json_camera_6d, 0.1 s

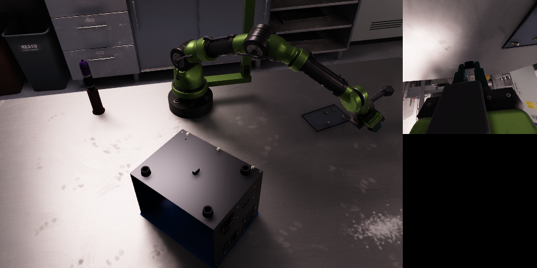R 561 -30 1124, 60 32 73, -49 -59 65, 23. Camera 1587, -4 -72 -69
{"arm": {"position": [0.561, -0.030, 1.124], "rotation": [-0.637, 0.746, 0.196, -0.485, -0.585, 0.650], "gripper": 0.023}}

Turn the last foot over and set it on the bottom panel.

{"arm": {"position": [0.524, -0.031, 1.114], "rotation": [-0.698, 0.715, -0.036, -0.582, -0.537, 0.610], "gripper": 0.000}}
